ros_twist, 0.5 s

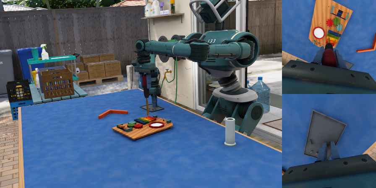R 336 -256 20, 0 0 -100, -75 -66 0, 13. L 510 23 217, -1 -1 -100, 34 -94 0, 34. Base. Camera 1083 1354 520, -37 -90 -23, -92 39 -7

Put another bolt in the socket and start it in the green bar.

right_twist: {linear: {x: 0.002, y: 0.002, z: -0.008}, angular: {x: 0.00, y: 0.00, z: 0.00}}
right_gripper: {position: 0.013}
left_twist: {linear: {x: 0.000, y: 0.000, z: 0.000}, angular: {x: 0.00, y: 0.00, z: 0.00}}
left_gripper: {position: 0.000}
cmd_vel: {linear: {x: 0.000, y: 0.000}, angular: {z: 0.000}}
